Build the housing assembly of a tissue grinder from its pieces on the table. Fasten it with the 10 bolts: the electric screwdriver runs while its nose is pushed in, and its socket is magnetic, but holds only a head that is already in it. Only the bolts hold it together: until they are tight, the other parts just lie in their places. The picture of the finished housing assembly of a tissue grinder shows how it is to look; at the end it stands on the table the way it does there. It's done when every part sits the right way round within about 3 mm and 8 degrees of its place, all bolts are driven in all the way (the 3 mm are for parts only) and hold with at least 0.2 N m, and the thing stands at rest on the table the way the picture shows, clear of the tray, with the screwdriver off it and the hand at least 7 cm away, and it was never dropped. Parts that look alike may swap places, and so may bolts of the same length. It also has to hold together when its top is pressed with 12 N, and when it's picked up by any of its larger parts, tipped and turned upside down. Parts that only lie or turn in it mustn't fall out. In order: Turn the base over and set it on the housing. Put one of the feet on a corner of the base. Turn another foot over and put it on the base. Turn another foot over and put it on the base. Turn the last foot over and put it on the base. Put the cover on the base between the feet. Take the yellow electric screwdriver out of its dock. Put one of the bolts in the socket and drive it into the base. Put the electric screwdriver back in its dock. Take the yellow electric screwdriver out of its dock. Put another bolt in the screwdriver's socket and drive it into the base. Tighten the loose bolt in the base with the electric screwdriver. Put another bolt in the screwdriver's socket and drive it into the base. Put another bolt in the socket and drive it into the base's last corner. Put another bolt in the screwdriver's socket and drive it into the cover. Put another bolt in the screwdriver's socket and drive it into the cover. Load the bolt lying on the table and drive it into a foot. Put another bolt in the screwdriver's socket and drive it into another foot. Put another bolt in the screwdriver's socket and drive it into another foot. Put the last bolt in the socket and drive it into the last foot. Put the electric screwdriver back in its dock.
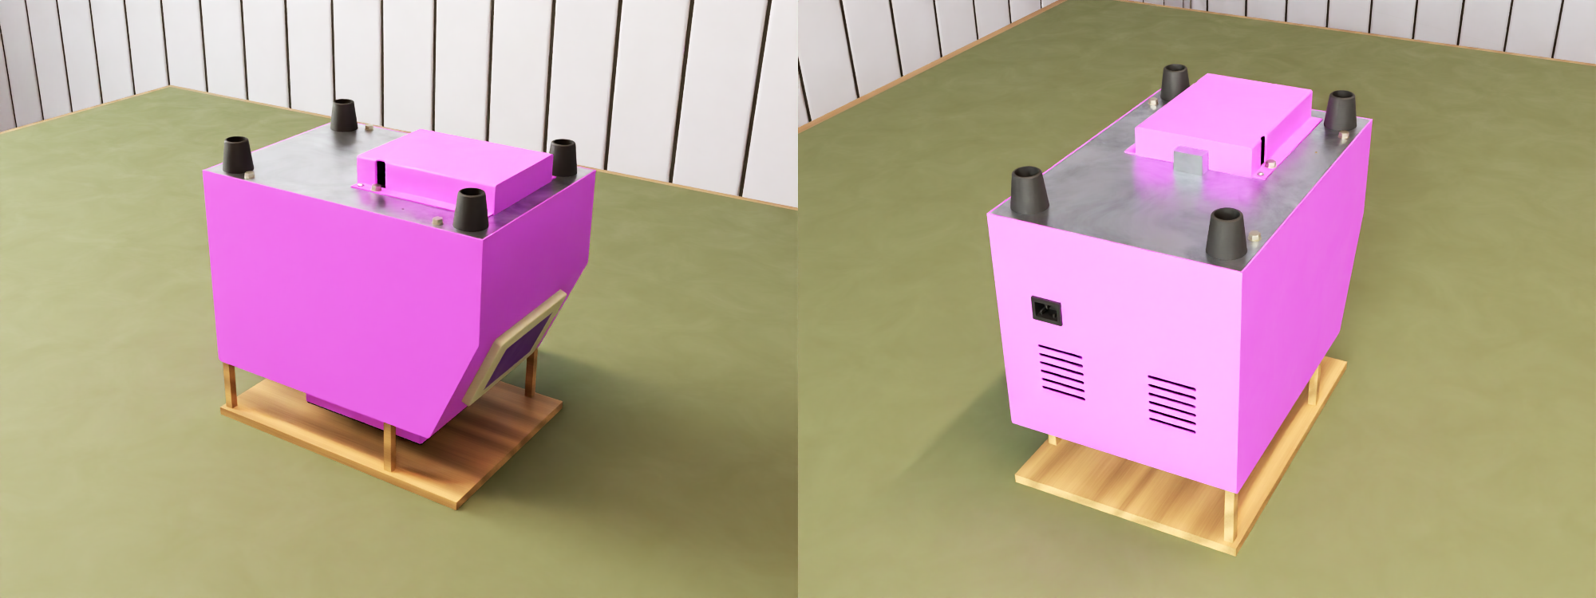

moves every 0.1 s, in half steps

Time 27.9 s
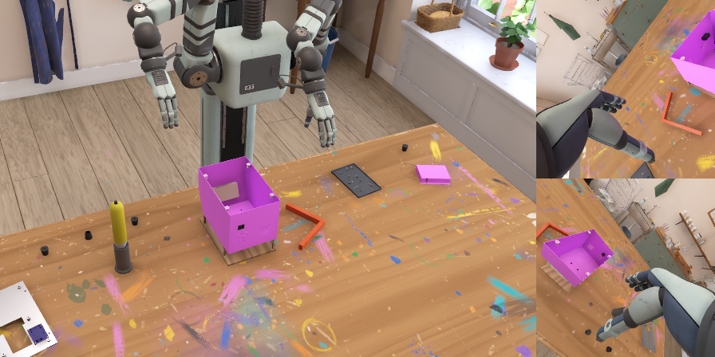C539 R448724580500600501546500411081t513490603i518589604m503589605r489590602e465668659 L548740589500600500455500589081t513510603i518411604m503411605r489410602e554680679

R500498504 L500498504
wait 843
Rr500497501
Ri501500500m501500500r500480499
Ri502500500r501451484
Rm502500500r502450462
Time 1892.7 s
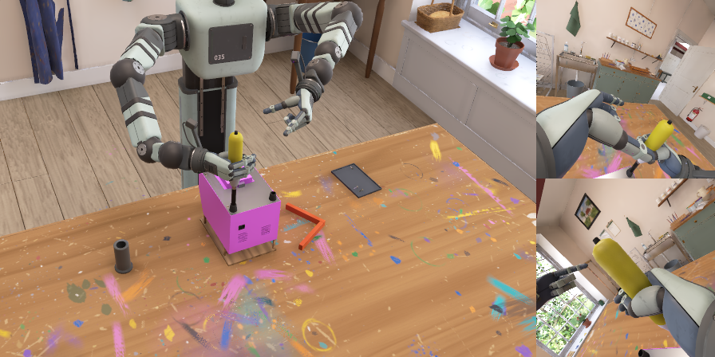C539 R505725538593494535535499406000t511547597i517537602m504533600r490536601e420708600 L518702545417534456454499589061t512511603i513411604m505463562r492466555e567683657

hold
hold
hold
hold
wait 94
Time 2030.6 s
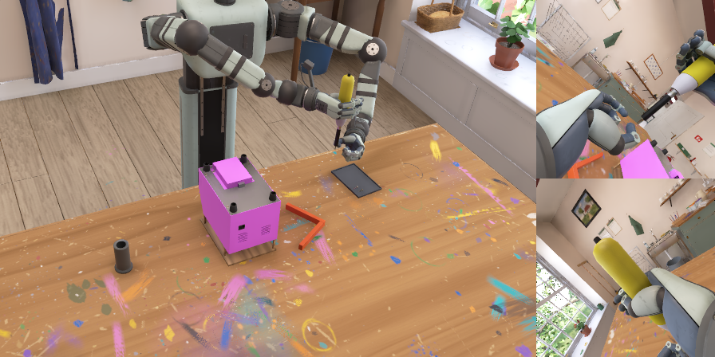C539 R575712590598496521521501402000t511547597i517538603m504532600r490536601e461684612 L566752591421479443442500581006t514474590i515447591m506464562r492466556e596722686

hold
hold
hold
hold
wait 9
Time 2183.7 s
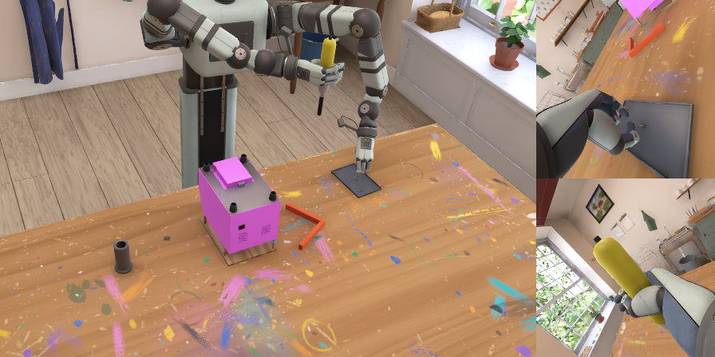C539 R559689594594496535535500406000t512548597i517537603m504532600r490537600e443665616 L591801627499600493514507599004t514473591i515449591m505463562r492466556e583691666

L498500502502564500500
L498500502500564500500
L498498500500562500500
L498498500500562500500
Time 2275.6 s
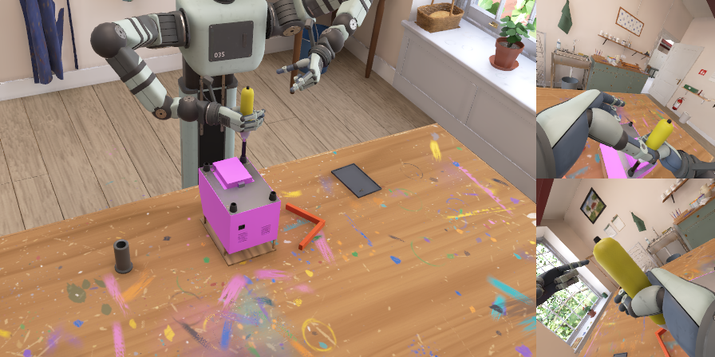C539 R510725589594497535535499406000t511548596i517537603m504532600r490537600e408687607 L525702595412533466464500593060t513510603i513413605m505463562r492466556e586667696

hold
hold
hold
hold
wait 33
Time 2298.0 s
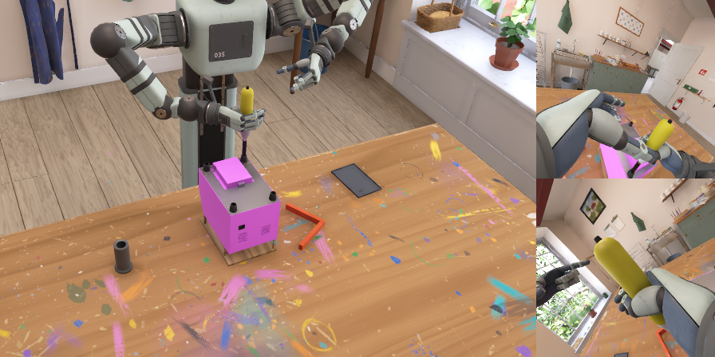C539 R510725589594496535535500406000t511548596i517537603m504532600r490537600e408687607 L525702595412533466464500593060t513510603i513413605m505463562r492466556e586667696

R500500502
R500500502
hold
R498500502
hold
R500500500
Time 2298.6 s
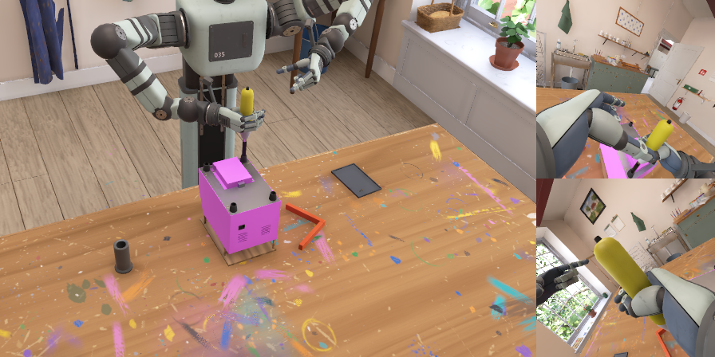C539 R510725589594496535535500406000t511548596i517537603m504532600r490537600e408687607 L525702595412533466464500593060t513510603i513413605m505463562r492466556e586667696

hold
hold
R498498504
hold
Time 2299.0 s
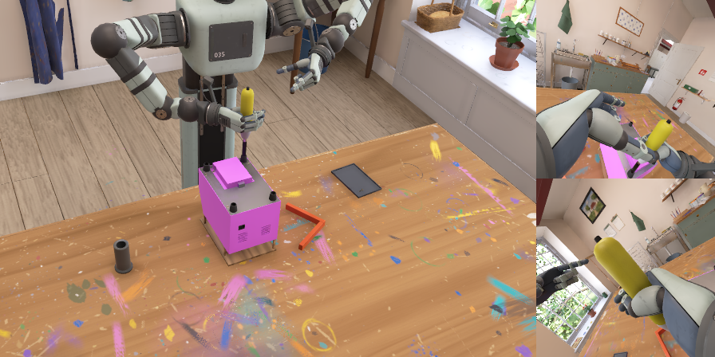C539 R510725589594496535535500406000t511548596i517537603m504532600r490536600e408687607 L525702595412533466464500593060t513510603i513413605m505463562r492466556e586667696

R499498506
R499498506
R499498506
hold
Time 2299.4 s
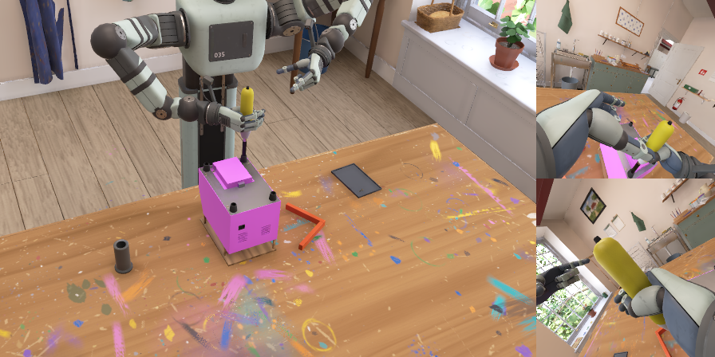C539 R510725590594496535535500406000t511548596i517537603m504532600r490537601e408687607 L525702595412533466464500593060t513510603i513413605m505463562r492466556e586667696

R498496502
R500496500
R500498498
R500498498
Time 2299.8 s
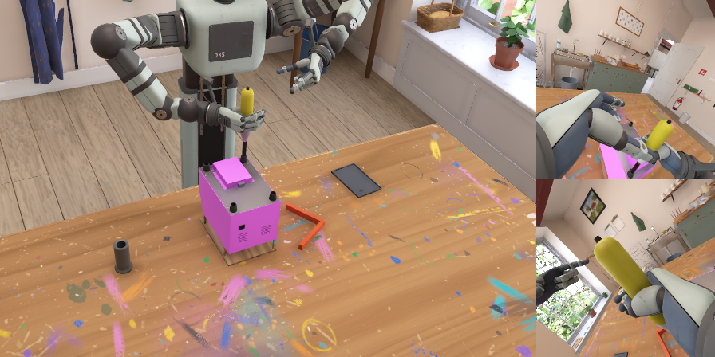C539 R510725589594496535535500406000t511548596i517537603m504532600r490537600e408687607 L525702595412533466464500593060t513510603i513413605m505463562r492466556e586667696

hold
R500498500
R498498502
R498498504
R497498506
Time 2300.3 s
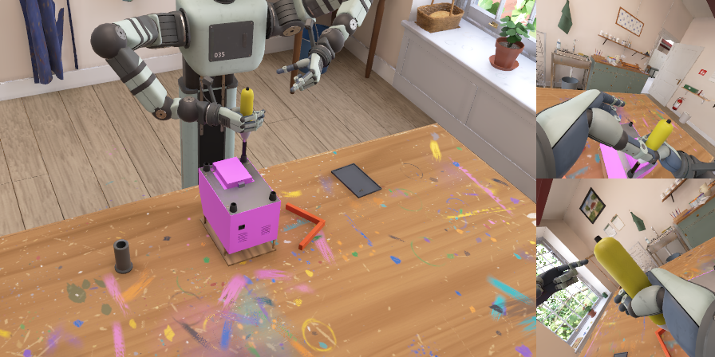C539 R510725589594496535535500406000t511548596i517537603m504532600r490536600e408687607 L525702595412533466464500593060t513510603i513413605m505463562r492466556e586667696

R497498506
R497498506
hold
R498498502
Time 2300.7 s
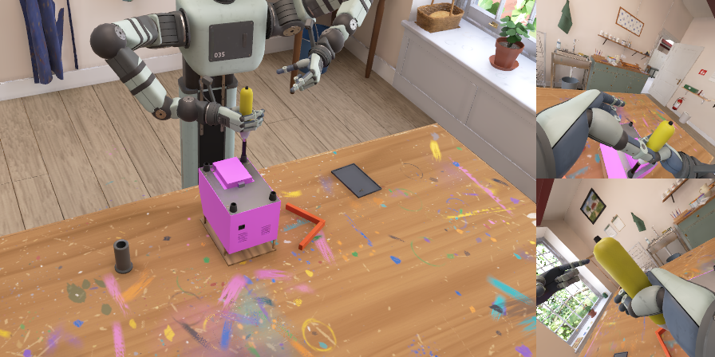C539 R510725590594496535535500406000t511548596i517537603m504532600r490537601e408687607 L525702595412533466464500593060t513510603i513413605m505463562r492466556e586667696

R500498500
R500498498
hold
R500498500
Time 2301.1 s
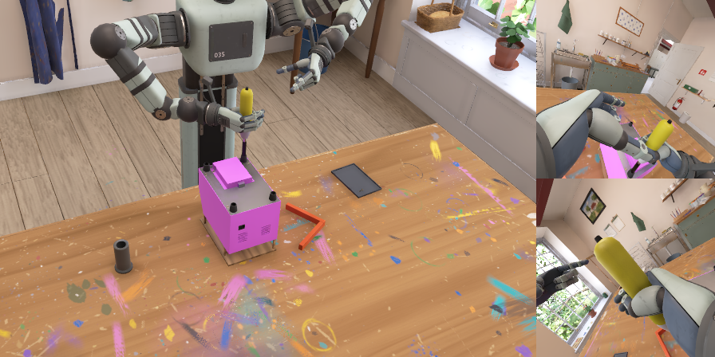C539 R510725589594496535535500406000t511548596i517537603m504532600r490537601e408687607 L525702595412533466464500593060t513510603i513413605m505463562r492466556e586667696

hold
R500498504
hold
hold
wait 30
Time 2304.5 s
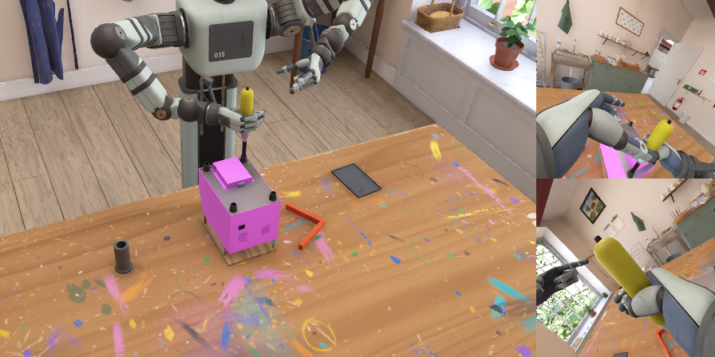C539 R510725589594496535535500406000t511548596i517537603m504532600r490537600e408687607 L525702595412533466464500593060t513510603i513413605m505463562r492466556e586667696

hold
hold
hold
hold
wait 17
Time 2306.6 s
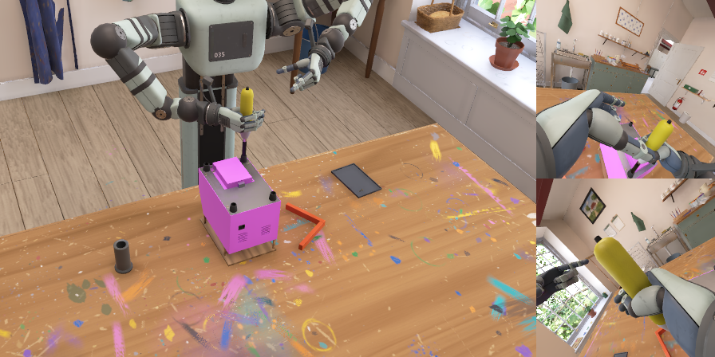C539 R510725589594496535535500406000t511548596i517537603m504532600r490537600e408687607 L525702595412533466464500593060t513510603i513413605m505463562r492466556e586667696

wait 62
Rr501498499
hold
hold
Rr500499499
hold
hold
hold
Rr500500501
hold
Rr500499500
Rr500497498
hold
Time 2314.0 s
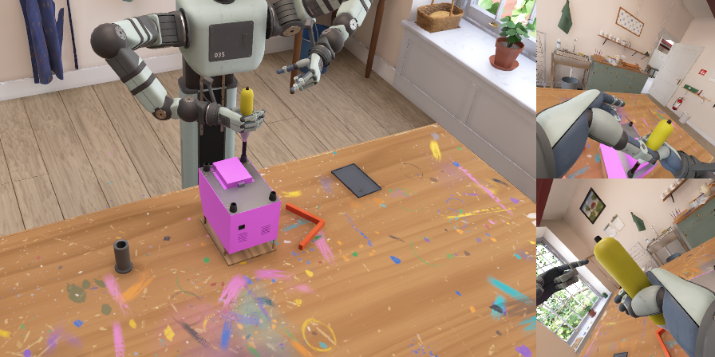C539 R510725589594496535535500406000t511548596i517537603m504532600r490536600e408687607 L525702595412533466464500593060t513510603i513413605m505463562r492466556e586667696

hold
Rr501499500
hold
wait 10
Lt500497501i500501500
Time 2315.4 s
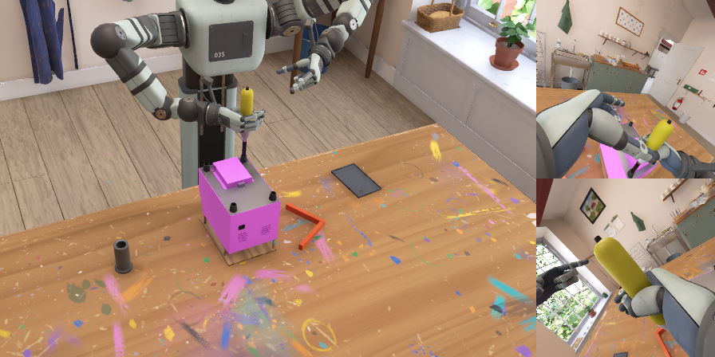C539 R510725589594496535535500406000t511548596i517537603m504532600r491537601e408687607 L525702595412533466464500593059t513510603i513413605m505463562r492466556e586667696

L496500502t500492501i500504501
R500500504 L492500501t500489501i500507501
R500502504 L486504498t500489500i500507499
R498504502 L479506496t499496500i499506499
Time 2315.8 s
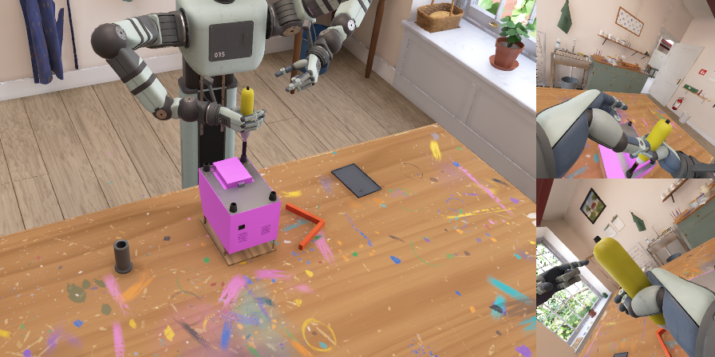C539 R510725589594496535535500406000t511548596i517537603m504532600r491537601e408687606 L523703594412533466464500593042t513498605i513424607m505463562r492466556e586667695

R498506502 L477508494t500496500i500504498
R498508502 L475510493t500496500i500497500
L475510493t500490500i500502501m500500499r500500499
L475510491t500487499i500508500m500500497r500500497
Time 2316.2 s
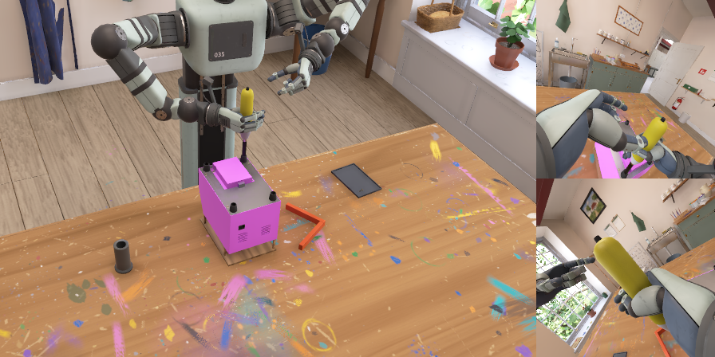C539 R510726589594497535535499406000t511548596i517537603m504532600r491537601e408688606 L518705592412533466464500593034t513491605i513426606m505463561r492466555e583666690

L475510491t500489499i500510500
L473508493i500508499m500500497r500500498
L475508493t500509500i500495499m500500503r500500502
Rr500499499 L475510493
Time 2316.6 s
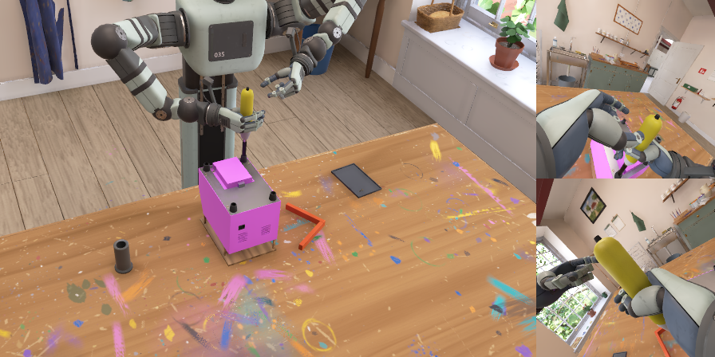C539 R510726589594497535535499406000t511548596i517537603m504532600r491537600e408688606 L512707590412533466464500593028t513488604i513431605m505463561r492466554e580666685

L477508492i500494500
L477508492
L481506494
Rr499500500 L486504498
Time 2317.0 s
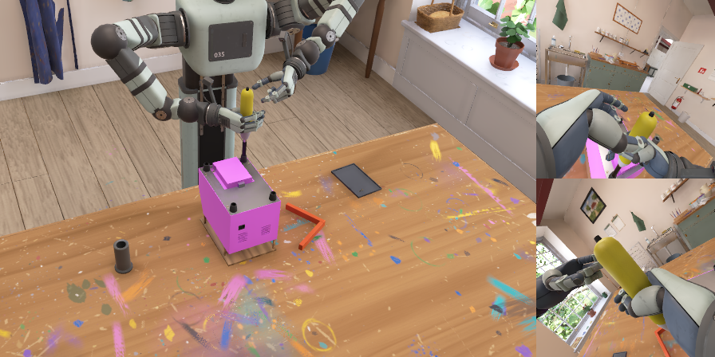C539 R510726589594497535535499406000t511548596i517537603m504532600r491537600e408688606 L508709588412533466464500593036t513494604i513428605m505463563r492466555e578665681

R500504502 L492502501
hold
Rr501499500
Rr501498500
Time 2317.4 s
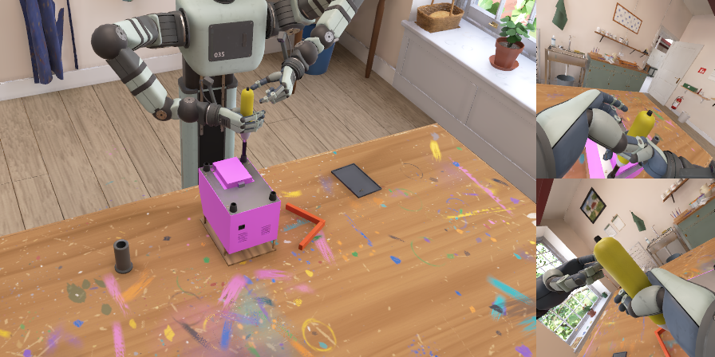C539 R510726589594497535535499406000t511548596i517537603m504532600r490537601e408688606 L507709588412533466464500593036t513494604i513428605m505463563r492466555e577665680

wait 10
Rr501498499
hold
hold
hold
hold
hold
hold
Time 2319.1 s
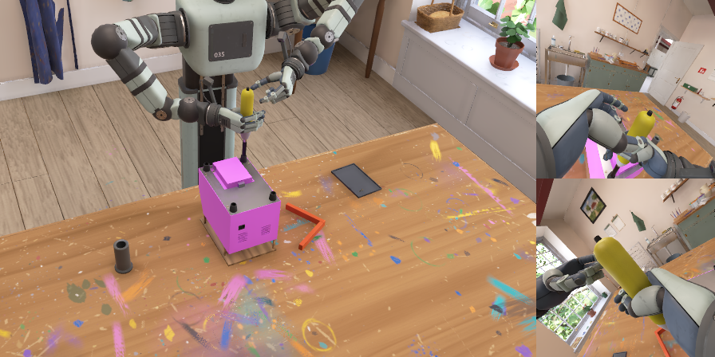C539 R510726589594497535535499406000t511548596i517537603m504532600r491537601e408688606 L507709588412533466464500593036t513494604i513428605m505463563r492466555e577665680

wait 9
Rt506515490
hold
Ri498485492
Rt506515491
Rr500499499
hold
hold
hold
Rr499500500
hold
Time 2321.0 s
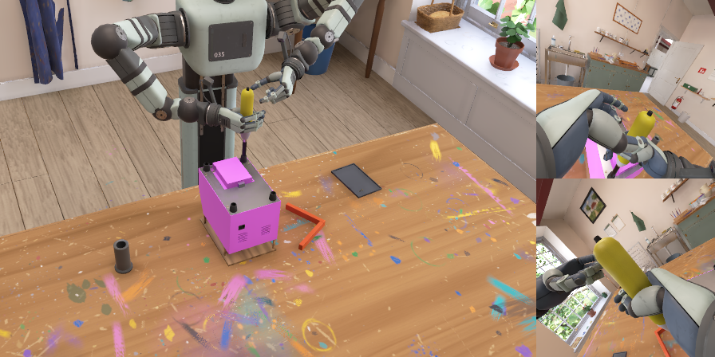C539 R510726589594497535535499406000t512548596i518538603m504532600r490537600e408688606 L507709588412533466464500593036t513494604i513428605m505463563r492466555e577665680

Ri498484491 Lt500497500i500501500
L498500500t500496500i500502500
Rr501499500 L494502499t500489500i501509500m500500499r500500499
L486506498t500483498i501516498m500500497r500500497
L479508496t500502500i500499500m499500500r500500501
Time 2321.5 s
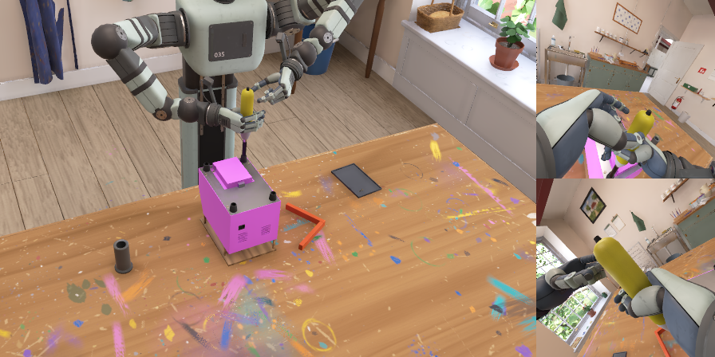C539 R510726589594497535535499406000t512548596i517537603m504532600r490537601e408688606 L506710588412533466464500593025t513486604i513434605m505463562r492466555e576665679

Rr500498499 L477508494m500500501
L479508494
L483506496
L490504499
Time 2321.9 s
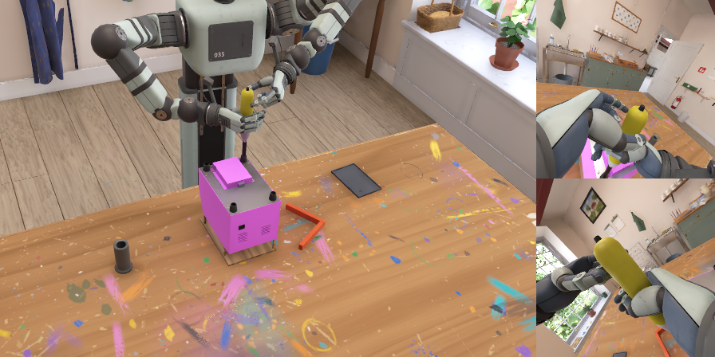C539 R510726589594497535535499406000t512548596i517537603m504532600r490537600e408688606 L501712586412533466464500593031t513490604i513430605m505463562r492466556e573666675

L496502500
hold
hold
Lt500497500i500501500
Lt500494500i500505500
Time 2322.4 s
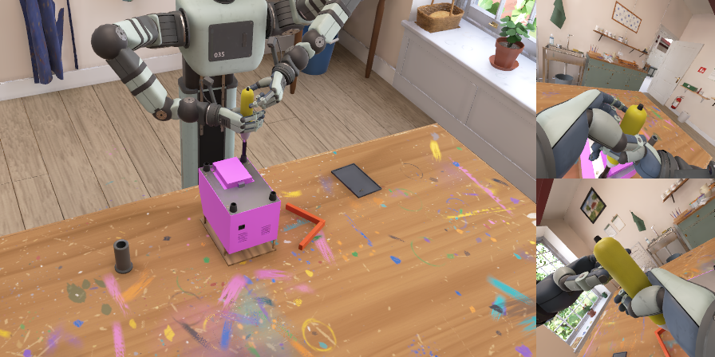C539 R510726589594497535535499406000t512548596i517537603m504532600r490537600e408688606 L501713586412533466464500593031t513490604i513430605m505463562r492466556e573666674

Lt500494500
Li500505500
Lt500497500i500504500
Lt500487498i501514498m500500498r500500498
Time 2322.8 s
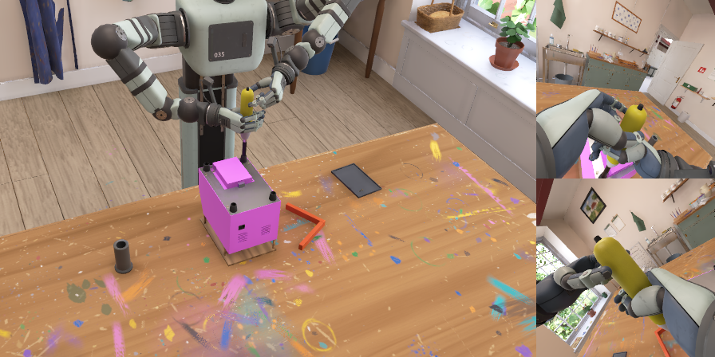C539 R510726589594497535535499406000t512548596i517537603m504532600r490537600e408688606 L501713586412533466464500593022t513484604i513436606m505463562r492466556e573666674

Lt501477495i502522494m500500497
Lt503470490i504529489r500500497
Lt504464485i506534484m500500497
Lr500500498
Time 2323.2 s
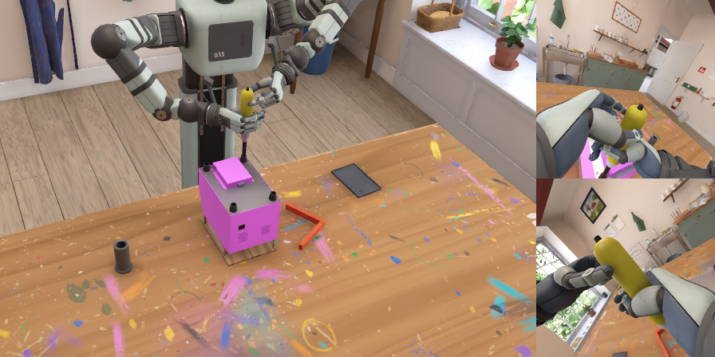C539 R510726589594497535535499406000t512548596i517537603m504532600r490537600e408688606 L501712586412533466464500593016t513481604i512441605m506463559r492466553e573666674

Lt504463483i506536483m500500497r500500498
Lr500500498
Lm500500497r500500498
Lr500500498
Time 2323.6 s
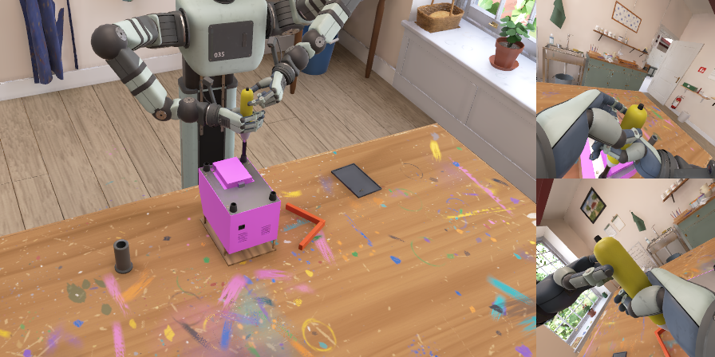C539 R510726589594497535535499406000t512548596i517537603m504532600r490537600e408688606 L501713586412533466464500593015t513480604i513440605m506463555r492466550e573666674

Lm500500498r500500498
Lm500499498r500499498
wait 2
Lr500499499
hold
R500506502
L498500502
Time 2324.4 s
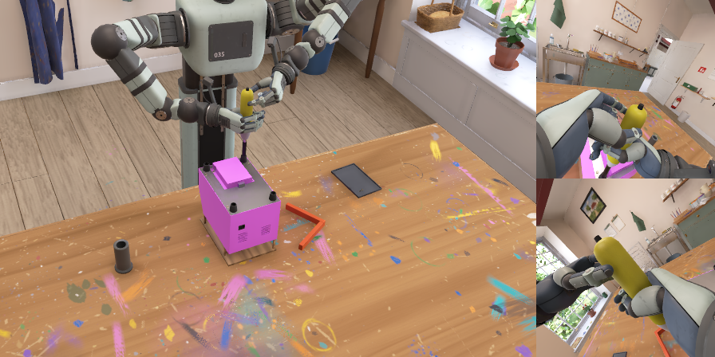C539 R510726589594497535535499406000t512548596i517537603m504532600r490537600e408688606 L501713586412533466464500593016t513480604i513440605m506462553r492464547e573666674

R498508504 L498502502
L500502502500502500500
R500508502 L500502502
Lt504464483
